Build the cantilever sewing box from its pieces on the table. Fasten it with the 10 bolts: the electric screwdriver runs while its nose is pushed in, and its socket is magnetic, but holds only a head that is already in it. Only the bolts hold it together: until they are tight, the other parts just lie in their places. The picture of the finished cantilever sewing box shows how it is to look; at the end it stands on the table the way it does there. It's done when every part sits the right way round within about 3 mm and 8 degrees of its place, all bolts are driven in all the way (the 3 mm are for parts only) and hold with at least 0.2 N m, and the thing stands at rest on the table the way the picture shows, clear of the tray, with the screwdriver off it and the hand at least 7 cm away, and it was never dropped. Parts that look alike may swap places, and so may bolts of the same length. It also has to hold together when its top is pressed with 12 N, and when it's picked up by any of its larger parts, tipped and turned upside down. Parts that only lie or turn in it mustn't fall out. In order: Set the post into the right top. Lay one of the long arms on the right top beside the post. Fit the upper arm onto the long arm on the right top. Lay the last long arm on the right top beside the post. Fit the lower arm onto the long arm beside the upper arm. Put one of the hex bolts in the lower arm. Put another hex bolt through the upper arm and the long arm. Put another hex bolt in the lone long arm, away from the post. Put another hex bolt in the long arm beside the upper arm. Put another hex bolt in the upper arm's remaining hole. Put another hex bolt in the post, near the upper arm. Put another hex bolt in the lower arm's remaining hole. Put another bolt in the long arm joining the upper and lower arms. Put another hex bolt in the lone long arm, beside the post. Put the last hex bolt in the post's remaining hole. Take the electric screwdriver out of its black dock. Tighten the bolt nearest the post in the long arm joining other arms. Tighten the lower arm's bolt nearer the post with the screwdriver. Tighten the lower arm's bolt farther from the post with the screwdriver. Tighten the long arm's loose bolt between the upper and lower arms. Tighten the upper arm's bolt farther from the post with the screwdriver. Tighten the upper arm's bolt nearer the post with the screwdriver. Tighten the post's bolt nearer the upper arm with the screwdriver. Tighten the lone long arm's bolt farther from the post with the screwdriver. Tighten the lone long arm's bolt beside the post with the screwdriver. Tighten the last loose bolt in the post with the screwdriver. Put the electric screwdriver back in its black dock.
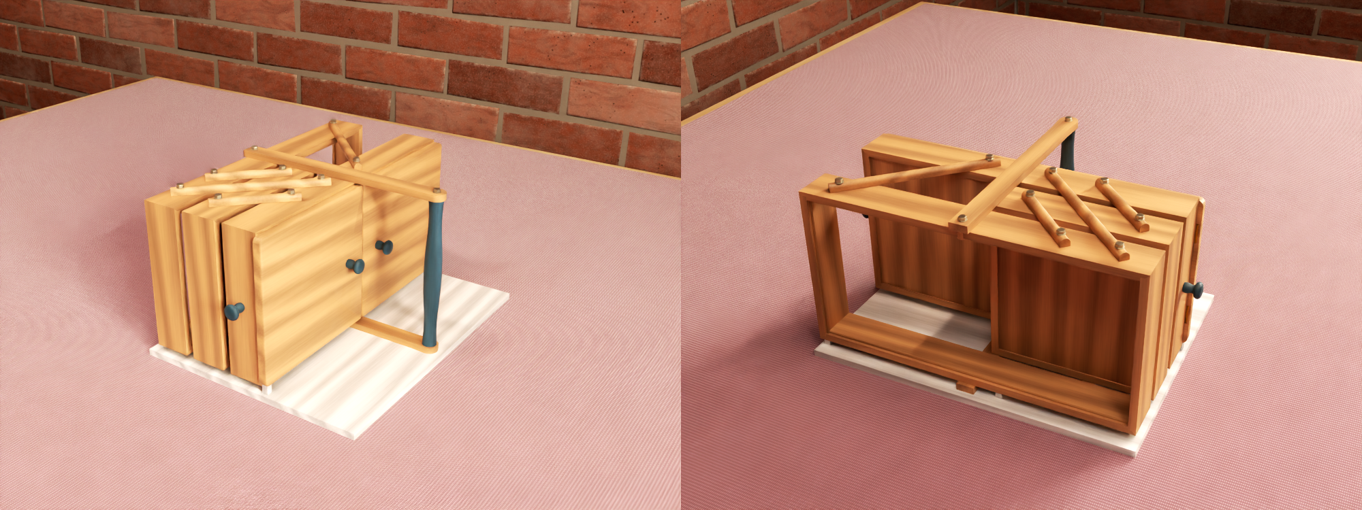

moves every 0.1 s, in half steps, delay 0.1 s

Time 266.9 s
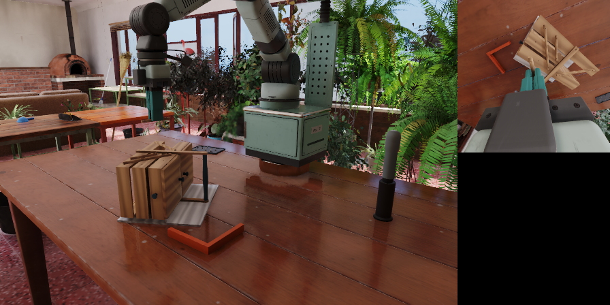C515 R453536456500600500439500579007e510443506

R485590504
R493576503
R498556500
R500544500
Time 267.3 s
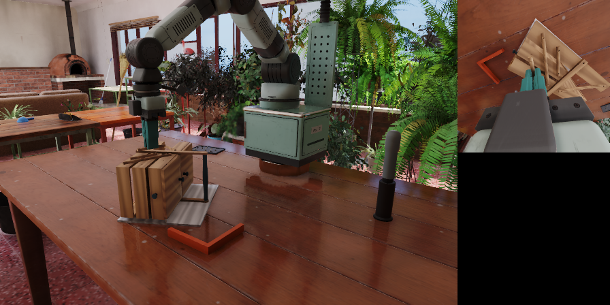C515 R450553457500600500440500580007e504452501

R500530500
R502524500
R502514498
hold
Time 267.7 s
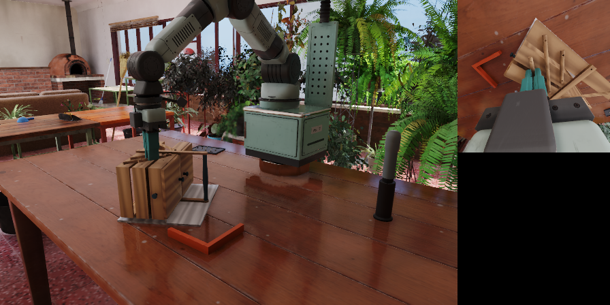C515 R450560457500600500440500580007e503456500

hold
R500500500
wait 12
R500502500
hold
R500504500
R500504500
